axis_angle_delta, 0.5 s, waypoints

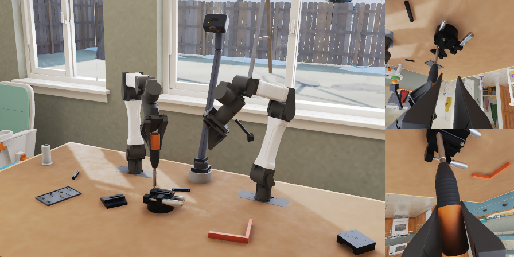R 302 -57 232, 48 47 -74, -70 71 0, 36. L 259 149 258, 25 -60 -76, 92 39 -1, 24. Camera 1555 667 728, -87 -40 -28, -42 91 2

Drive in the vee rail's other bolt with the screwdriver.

right position: 0.2 0.0 0.0; rotation: 0.44 -0.85 -0.30 0.7; gripper: 2.6
left position: 0.0 -0.1 0.0; rotation: -0.52 0.85 0.03 0.4
